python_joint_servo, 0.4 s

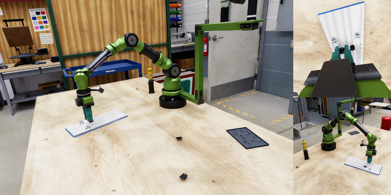R joints 2 46 6 76 -24 68 -26, 520 15 53, 0 0 -100, 22 -98 0, 17. Camera 621 1013 473, -38 -86 -33, -90 43 -8
arm.servo_j([0.034, 0.802, 0.105, 1.331, -0.420, 1.185, -0.455])
arm.gripper.move(0.017)

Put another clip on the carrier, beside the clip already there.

arm.servo_j([0.030, 0.817, 0.112, 1.337, -0.419, 1.160, -0.460])
arm.gripper.move(0.011)
